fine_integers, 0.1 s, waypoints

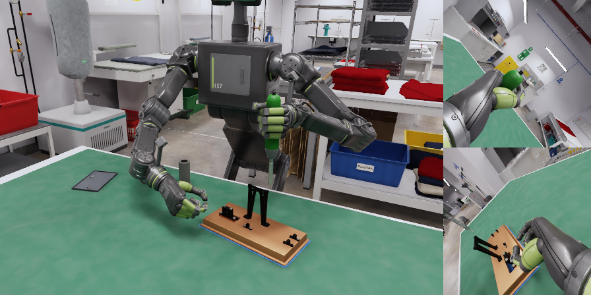R 553 167 88, -51 78 -36, 86 50 -13, 4, tips 17 33 106, 18 61 108, 7 43 74, -10 40 66, -21 39 60. L 547 270 346, 76 -64 6, -63 -76 -13, 0, tips 35 -63 103, 20 -36 70, 5 -34 70, -9 -31 65, -21 -30 63. Base. Camera 1270 567 562, -83 -42 -36, -46 89 1
55312,16653,8822,-10675,-16686,-5627,445,1727,3271,10618,1793,6120,10779,662,4312,7397,-1012,4038,6619,-2143,3892,5959,54730,27010,34593,17446,-7667,19504,0,3542,-6312,10285,1964,-3591,6990,515,-3442,6957,-897,-3074,6509,-2132,-2961,6324,0,0,0

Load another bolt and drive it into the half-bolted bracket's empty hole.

55297,16636,8875,-10668,-16693,-5633,574,1716,3258,10620,1873,6134,10776,659,4322,7418,-1016,3964,6605,-2115,3894,5909,55604,30757,31934,18027,-7192,19887,0,3400,-6518,10191,1982,-4388,5593,462,-4555,5774,-1088,-4369,5415,-2148,-3949,4815,-10,31,4
